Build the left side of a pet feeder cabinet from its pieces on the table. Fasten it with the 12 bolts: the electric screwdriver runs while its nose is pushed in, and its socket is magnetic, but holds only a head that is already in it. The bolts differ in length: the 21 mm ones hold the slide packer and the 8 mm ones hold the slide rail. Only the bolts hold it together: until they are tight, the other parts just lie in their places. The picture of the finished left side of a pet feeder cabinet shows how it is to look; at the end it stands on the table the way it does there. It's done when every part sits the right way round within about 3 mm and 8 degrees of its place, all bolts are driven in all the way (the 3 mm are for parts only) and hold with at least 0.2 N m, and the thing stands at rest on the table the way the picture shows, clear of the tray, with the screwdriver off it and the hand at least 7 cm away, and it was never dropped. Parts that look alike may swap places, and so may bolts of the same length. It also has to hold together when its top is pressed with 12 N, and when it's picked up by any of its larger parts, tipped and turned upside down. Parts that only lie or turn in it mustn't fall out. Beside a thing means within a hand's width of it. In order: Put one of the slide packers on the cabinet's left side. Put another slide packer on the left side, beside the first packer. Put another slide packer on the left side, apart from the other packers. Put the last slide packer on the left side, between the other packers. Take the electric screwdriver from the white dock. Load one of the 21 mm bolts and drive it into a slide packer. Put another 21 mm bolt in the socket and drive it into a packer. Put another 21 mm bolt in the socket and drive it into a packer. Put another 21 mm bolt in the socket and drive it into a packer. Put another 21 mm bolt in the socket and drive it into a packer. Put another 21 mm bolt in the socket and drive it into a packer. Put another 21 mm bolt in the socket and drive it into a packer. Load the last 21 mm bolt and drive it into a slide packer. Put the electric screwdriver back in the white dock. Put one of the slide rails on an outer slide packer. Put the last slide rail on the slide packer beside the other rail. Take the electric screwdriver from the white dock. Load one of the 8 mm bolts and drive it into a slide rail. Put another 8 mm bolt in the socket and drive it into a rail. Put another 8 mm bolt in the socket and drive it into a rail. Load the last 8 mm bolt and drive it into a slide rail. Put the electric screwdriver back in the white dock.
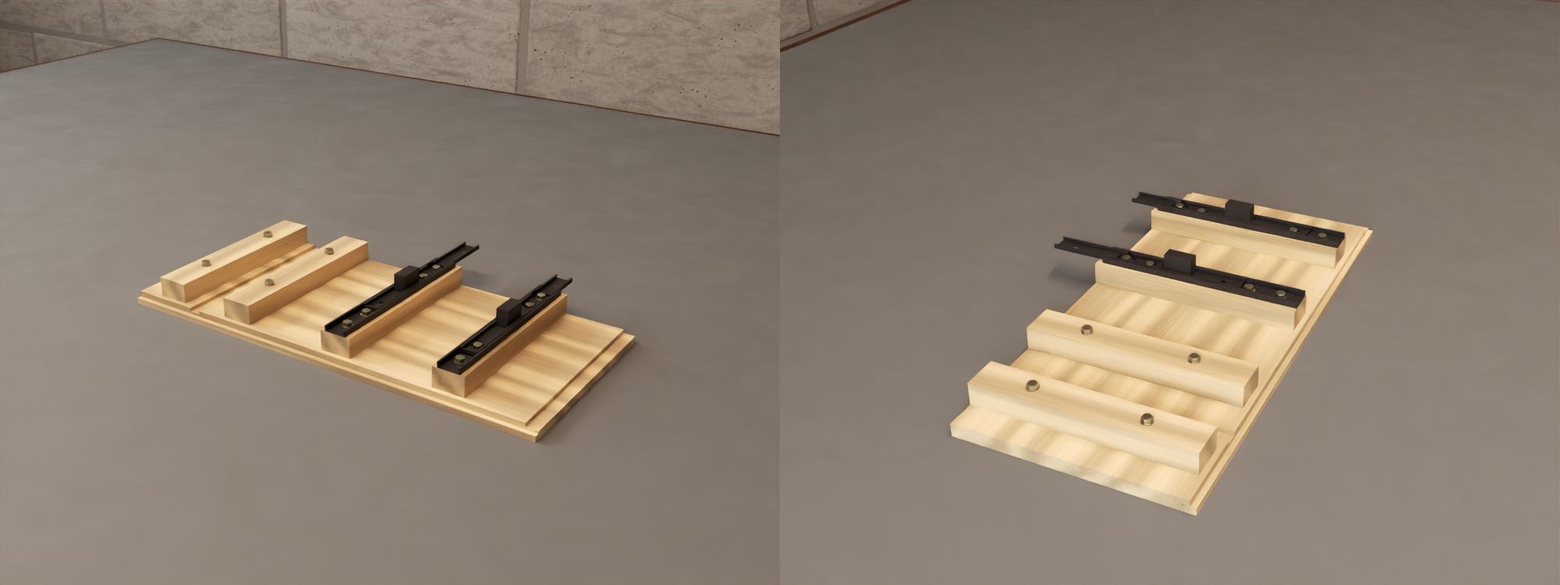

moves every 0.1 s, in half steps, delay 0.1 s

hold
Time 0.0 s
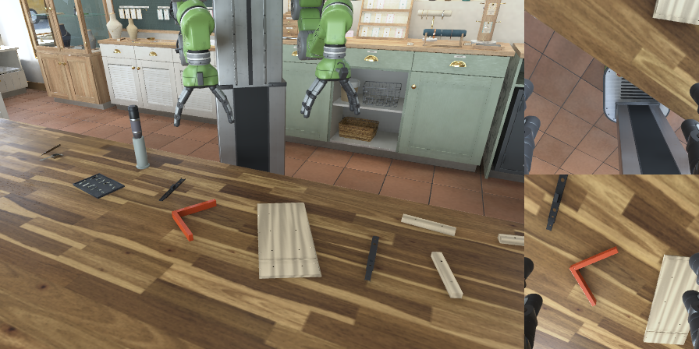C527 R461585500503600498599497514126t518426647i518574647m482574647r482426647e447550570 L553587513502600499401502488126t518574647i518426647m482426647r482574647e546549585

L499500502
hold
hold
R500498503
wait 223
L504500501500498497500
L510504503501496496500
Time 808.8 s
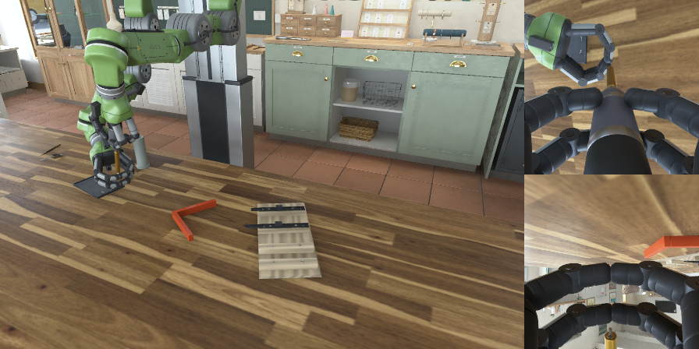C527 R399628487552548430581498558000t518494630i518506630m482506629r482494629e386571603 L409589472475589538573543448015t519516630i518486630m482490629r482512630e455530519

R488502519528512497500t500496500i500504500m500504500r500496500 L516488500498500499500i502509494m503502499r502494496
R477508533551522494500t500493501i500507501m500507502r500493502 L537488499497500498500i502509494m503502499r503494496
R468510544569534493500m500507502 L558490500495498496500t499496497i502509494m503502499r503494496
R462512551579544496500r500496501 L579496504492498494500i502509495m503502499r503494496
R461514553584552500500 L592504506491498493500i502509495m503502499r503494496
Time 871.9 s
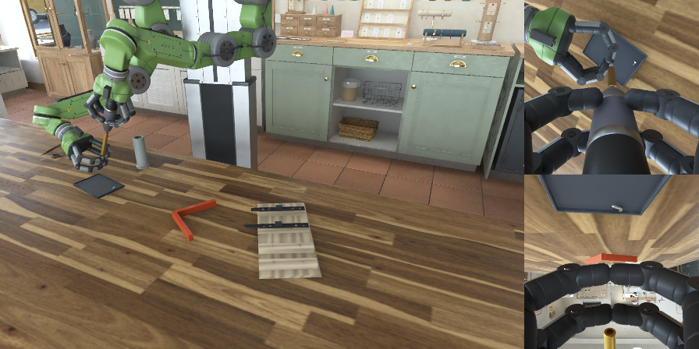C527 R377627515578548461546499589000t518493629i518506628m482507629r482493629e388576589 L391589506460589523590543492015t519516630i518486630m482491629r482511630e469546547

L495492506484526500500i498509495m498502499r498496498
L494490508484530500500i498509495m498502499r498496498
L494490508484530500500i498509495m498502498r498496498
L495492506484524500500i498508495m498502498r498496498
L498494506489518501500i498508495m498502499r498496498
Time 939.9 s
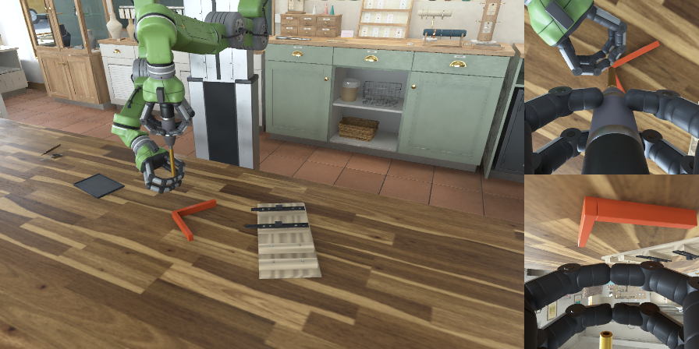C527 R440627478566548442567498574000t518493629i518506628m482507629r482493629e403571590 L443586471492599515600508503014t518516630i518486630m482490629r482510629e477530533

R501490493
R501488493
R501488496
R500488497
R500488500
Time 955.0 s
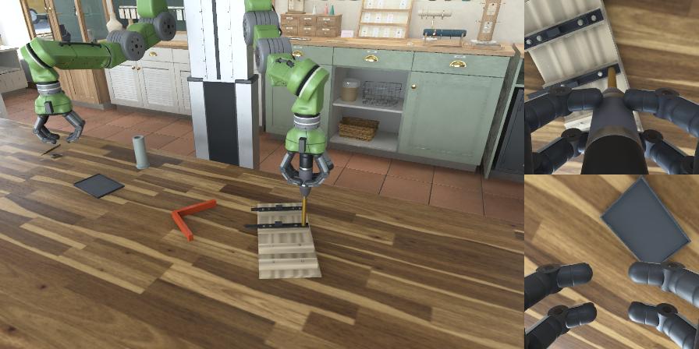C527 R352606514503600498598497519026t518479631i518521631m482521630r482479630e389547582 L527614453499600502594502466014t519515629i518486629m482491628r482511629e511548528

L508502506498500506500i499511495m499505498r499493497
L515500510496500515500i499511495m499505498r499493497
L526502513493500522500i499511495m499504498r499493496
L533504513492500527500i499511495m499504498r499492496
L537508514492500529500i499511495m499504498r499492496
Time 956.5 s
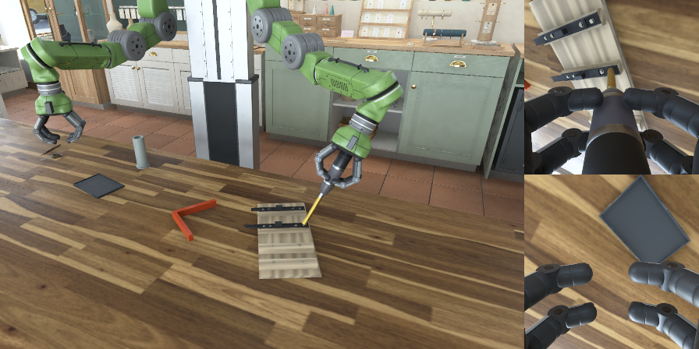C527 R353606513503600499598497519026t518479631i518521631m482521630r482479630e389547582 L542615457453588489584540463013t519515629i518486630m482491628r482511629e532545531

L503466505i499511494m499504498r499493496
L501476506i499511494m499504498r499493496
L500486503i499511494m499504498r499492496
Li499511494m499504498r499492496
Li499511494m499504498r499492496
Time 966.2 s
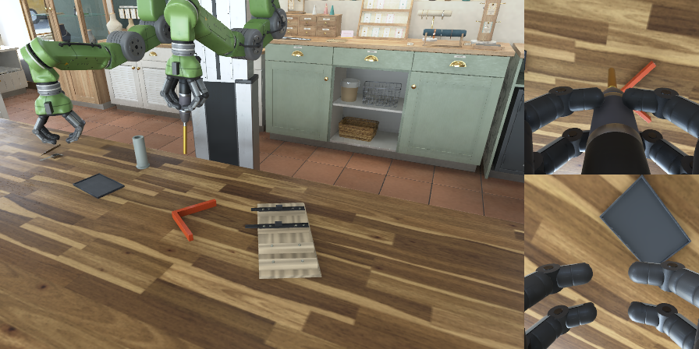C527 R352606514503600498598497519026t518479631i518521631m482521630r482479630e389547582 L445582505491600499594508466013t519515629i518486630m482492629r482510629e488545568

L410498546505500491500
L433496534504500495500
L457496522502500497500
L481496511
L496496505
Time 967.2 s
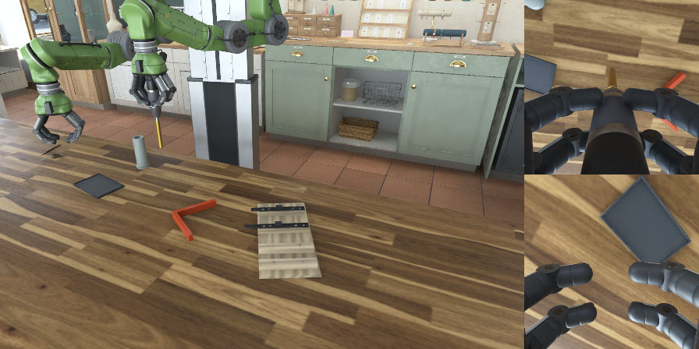C527 R352606514503600498598497519026t518479631i518521631m482521630r482479630e389547582 L424582515499600502594502466013t519515629i518486630m482492629r482510629e478539565

B470479470
B460472460
B453467454
B452466453
B457470457
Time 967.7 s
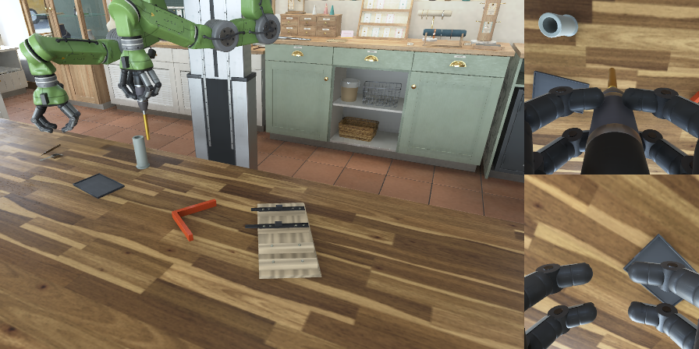C527 R333606549503600498600497507026t518479631i518521631m482521630r482479630e377547616 L404582541499600502589502454013t519515629i518486630m482492629r482510629e463539586

Lm500503498 B467477466
B480486479
hold
hold
hold
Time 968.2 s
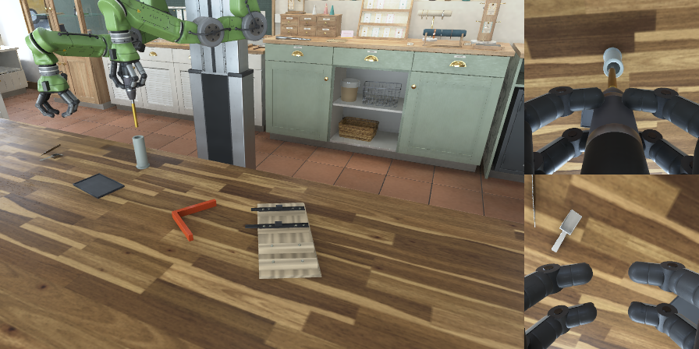C527 R323606573503600497600497499026t518479631i518521631m482521630r482479630e373547631 L393581559499600502585502447013t519515629i518486630m482492629r482510629e457539596

hold
hold
hold
hold
hold
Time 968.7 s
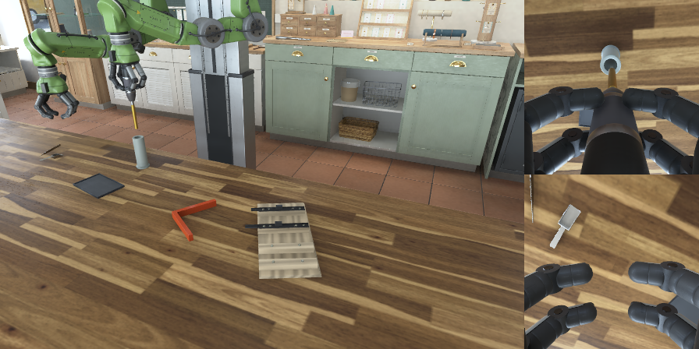C527 R322606572503600498600497499026t518479631i518521631m482521630r482479630e373547631 L393582558499600502585502447013t519515629i518486630m482492629r482510629e457539596

hold
hold
hold
L502498504
L502502504
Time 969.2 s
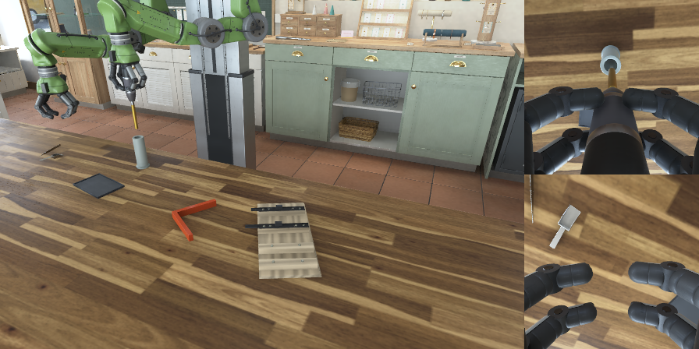C527 R322606571503600498600497499026t518479631i518521631m482521630r482479630e373547631 L393582558499600502585502447013t519515629i518486630m482492629r482510629e457539596

L503506500
L502508497e497518495
L502506497
hold
hold
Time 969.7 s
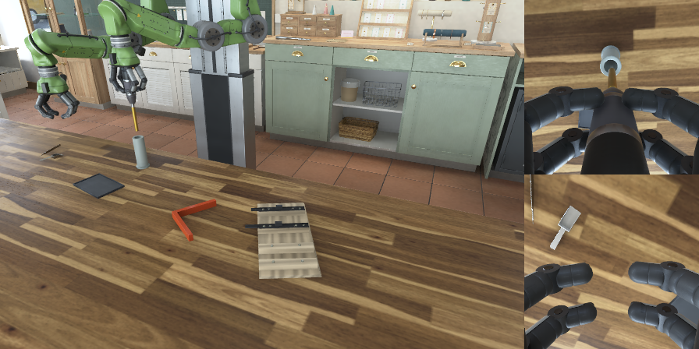C527 R322606572503600498600497499026t518479631i518521631m482521630r482479630e373548631 L393584557499600502585502447013t519515629i518486630m482492629r482510629e456542596

hold
hold
Lt499495497
hold
hold
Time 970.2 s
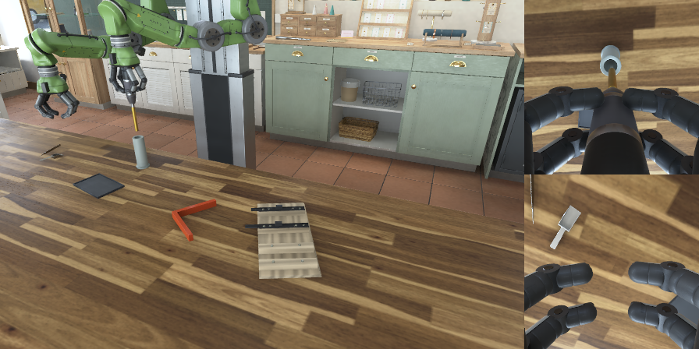C527 R322606572503600498600497499026t518479631i518521631m482521630r482479630e373548631 L393584558499600502585502447013t519515629i518486630m482492629r482510629e456542596

hold
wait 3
L502498501
L502502501502500501500
L502510501503500500500
L502522501504500498500
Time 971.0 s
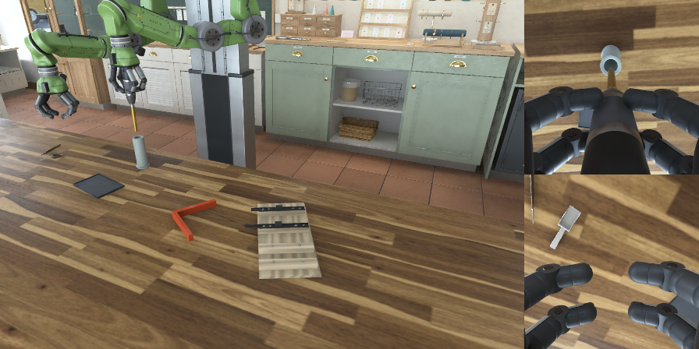C527 R322606572503600498600497499026t518479631i518521631m482521630r482479630e373548631 L393584558499600503585502447013t519515630i518486630m482491628r482510629e456542596

L502534501502500497500
L503548502501500498500e497538498
Re498500499 L502558504
L503566502
L502562501
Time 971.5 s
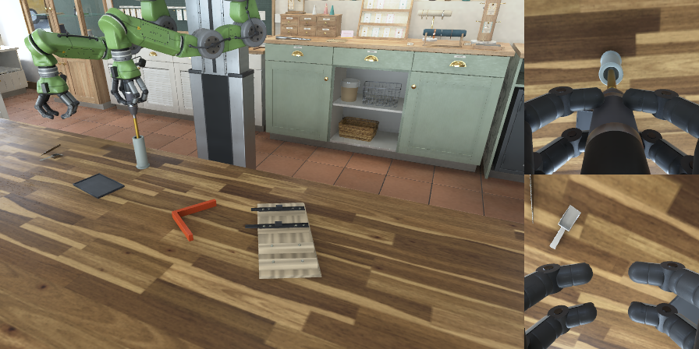C527 R322606572503600498600497499026t518479631i518521631m482521630r482479630e373548631 L393597558501600505585502447013t518515630i518486630m482491628r482510629e456552595

L503562502500500500500
L503554502
L503542500t500494496
L503530500r500494497
L502518501
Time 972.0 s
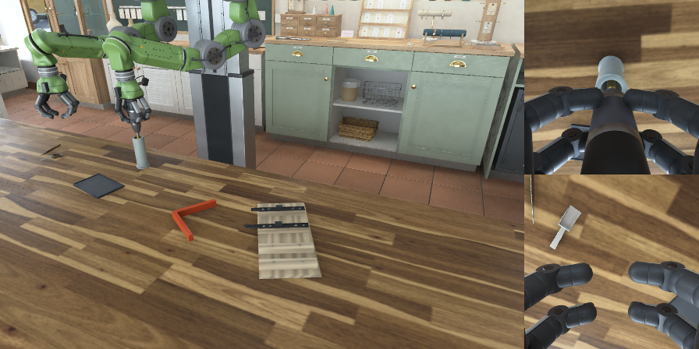C527 R322606572503600498600497499026t518479631i518521631m482521630r482479630e373548631 L393611558501600505585502447014t518515630i518486630m482491628r482510629e457558596

L503510502
hold
hold
hold
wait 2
L502502501
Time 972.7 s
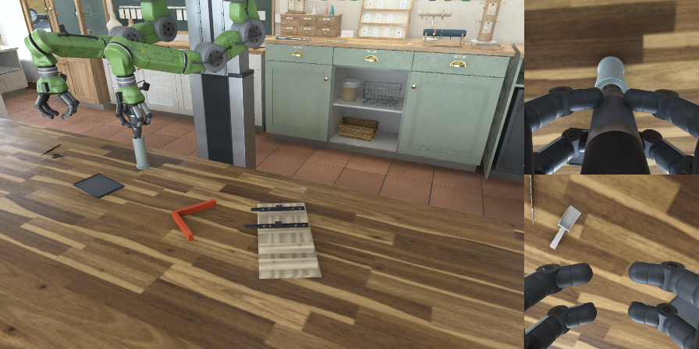C527 R322606572503600498600497499026t518479631i518521631m482521630r482479630e373548631 L393614558501600505585502447013t518515630i518486630m482491628r482510629e457559596

L502506501
L502510501
L503510500
L503510500
L502508501
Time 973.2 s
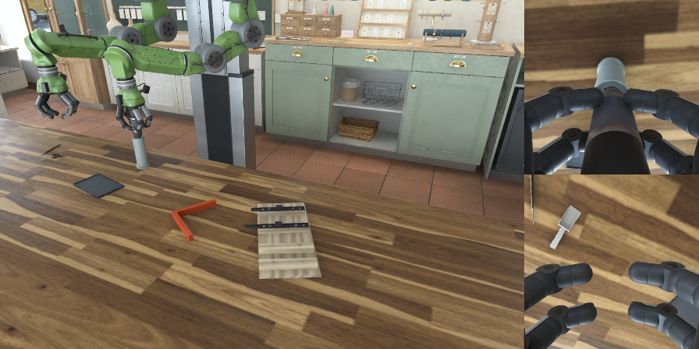C527 R322606572503600498600497499026t518479631i518521631m482521630r482479630e373548631 L392616558501600505585502447013t518515630i518486630m482491628r482510629e457561596

L503508502
hold
L503498500
hold
hold
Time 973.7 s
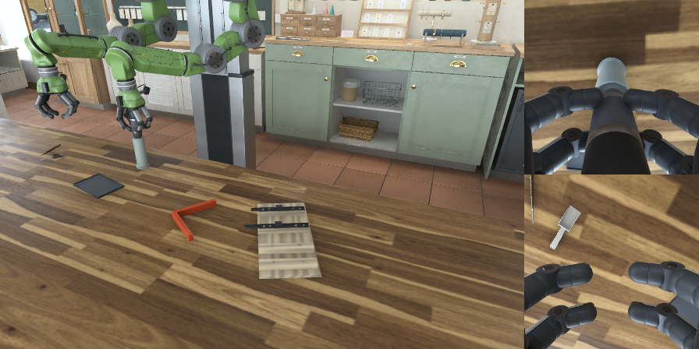C527 R322606572503600498600497499026t518479631i518521631m482521630r482479630e373548631 L392617558501600505585502447014t518515629i518486630m482491628r482510629e457561596

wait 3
Lt500495497i500510494m500503499r500495498
Lt500498499i500504498m500501500r500498499
Lt500501500i500499500m500499500r500501500
L503500502
Lt500502500i500498500m500498500r500502500
Lt500503500i500497500m500497500r500503500
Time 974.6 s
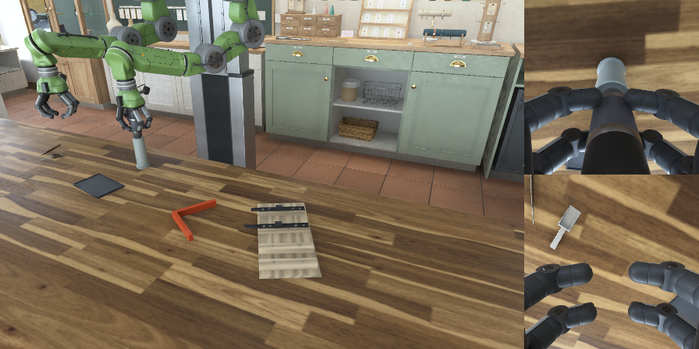C527 R322606572503600498600497499026t518479631i518521631m482521630r482479630e373548631 L392617558501600505585502447015t519516630i518485630m482491629r482511629e457561596

Lt500506500i500495500m500494500r500506500
Lt500511501i500488500m500484501r500515501
Lt500513501i500485501m500480502r500523501
Lt500509501i500489501m500485502r500516501
Lt500504500r500507500
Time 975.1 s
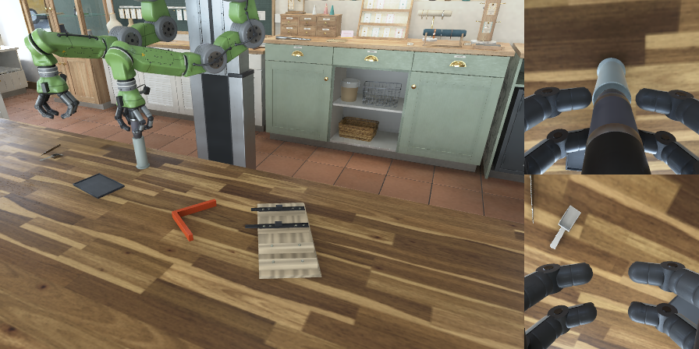C527 R322606572503600498600497499026t518479631i518521631m482521630r482479630e373548631 L393617558501600505585502447041t519529631i518472631m482474630r482528630e457561596

L503494500
L503490500
L502478501
L502466501
L502448501
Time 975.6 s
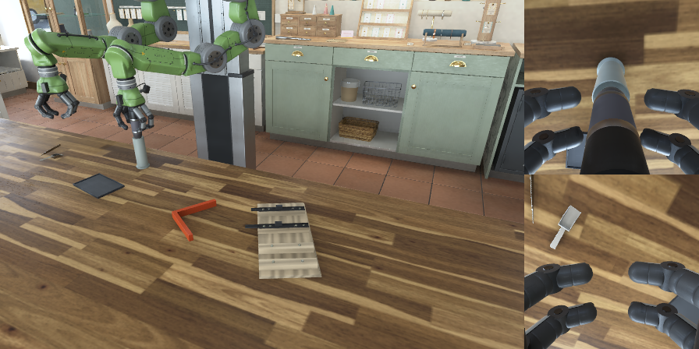C527 R322606572503600498600497499026t518479631i518521631m482521630r482479630e373548631 L393615558501600505585502447047t519531630i518469631m482469631r482532630e457560596

L502434501r500499501
L500420500
L502414501
L503414500
L503420500e489454491
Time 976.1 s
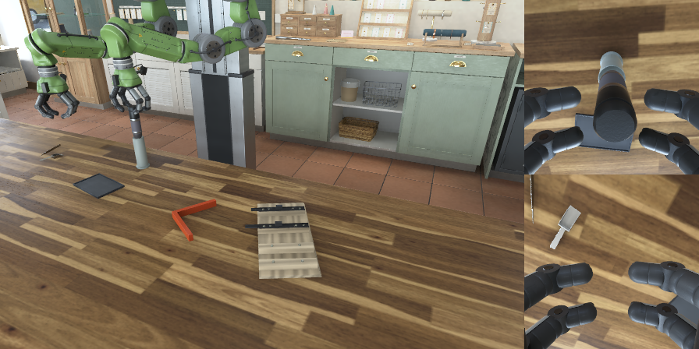C527 R322606572503600498600497499026t518479631i518521631m482521630r482479630e373548631 L393596558500600505585502447047t519531630i518469631m482469631r482531631e456548595

L503436500
L502454501
L503476502
hold
hold
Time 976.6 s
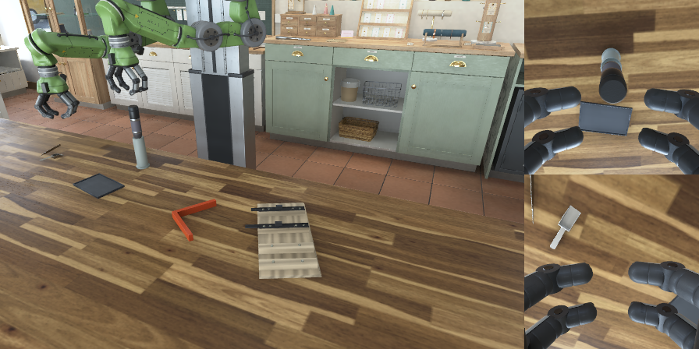C527 R322606572503600498600497499026t518479631i518521631m482521630r482479630e373548631 L393583558501600505585502447047t519531630i518469631m482469631r482531631e455541595

hold
hold
hold
hold
hold
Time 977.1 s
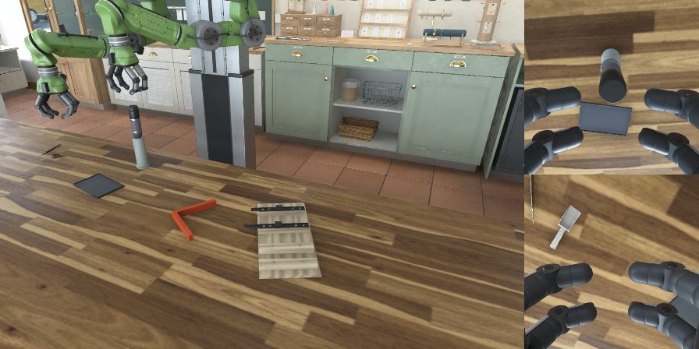C527 R322606572503600498600497499026t518479631i518521631m482521630r482479630e373548631 L393583558501600505585502447047t519531630i518469631m482469631r482531631e455541595

hold
hold
hold
hold
hold
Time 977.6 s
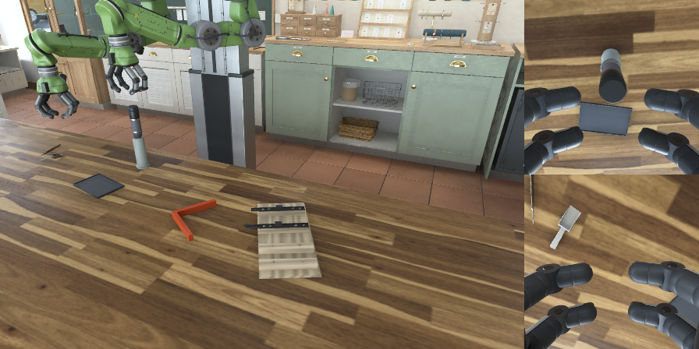C527 R322606572503600498600497499026t518479631i518521631m482521630r482479630e373548631 L393583558501600505585502447047t519531630i518469631m482469631r482531631e455541595

done
